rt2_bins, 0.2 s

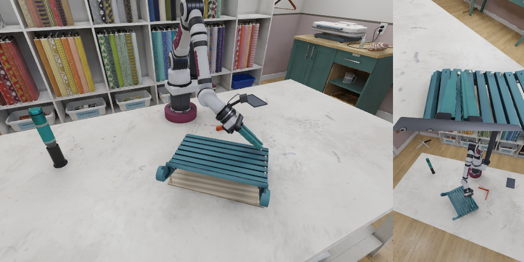R 499 95 123, 59 54 -60, 71 -70 6, 6. Camera 926 -336 564, -75 35 -56, 42 91 0

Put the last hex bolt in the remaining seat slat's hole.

0 133 133 128 128 129 128 255
